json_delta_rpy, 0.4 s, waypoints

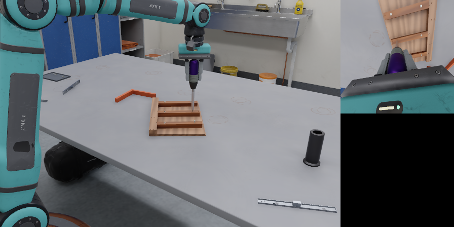R 730 59 164, -1 0 -100, -85 53 0, 35. Base. Camera 40 -858 526, 49 77 -41, 84 -54 -1

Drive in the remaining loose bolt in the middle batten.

{"arm": {"position": {"x": -0.1, "y": 0.7, "z": -4.6}, "rotation": {"roll": -0.1, "pitch": 0.0, "yaw": 0.0}, "grip": 0.22}}
